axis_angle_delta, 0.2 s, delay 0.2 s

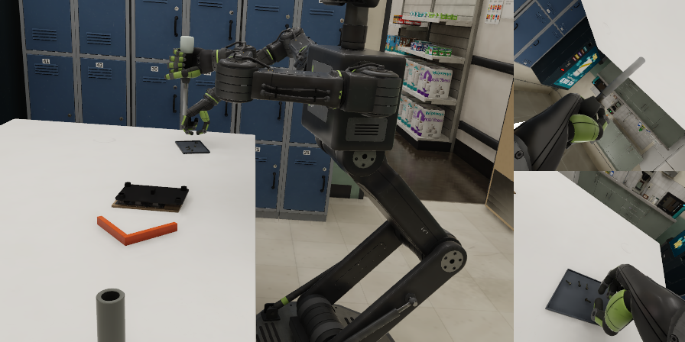R 378 -494 41, 0 17 -98, 100 0 0, 1, tips 17 35 106, 18 59 108, 6 43 74, -10 40 66, -21 39 60. L 502 -135 321, 92 38 -5, -37 91 17, 0, tips 35 -65 102, 20 -37 69, 6 -36 69, -9 -31 66, -21 -29 65. Base. Camera 553 1269 507, -22 -92 -31, -98 21 7

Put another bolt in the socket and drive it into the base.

right position: 0.0 0.5 -2.1; rotation: 0.01 -0.08 -1.00 2.4; gripper: 0.1; thumb: 0.0 0.0 0.0; index: 0.0 -0.1 -0.1; middle: 0.0 0.0 -0.1; ring: 0.0 0.0 0.0; little: 0.0 0.0 0.0
left position: 0.0 0.0 0.1; rotation: -0.44 0.90 0.00 0.4; thumb: -0.2 -0.5 -0.3; index: 0.2 -0.8 -1.3; middle: 0.0 -0.7 -1.2; ring: -0.1 -1.1 -1.7; little: -0.2 -1.1 -1.9
base: 0.0 0.0 0.0
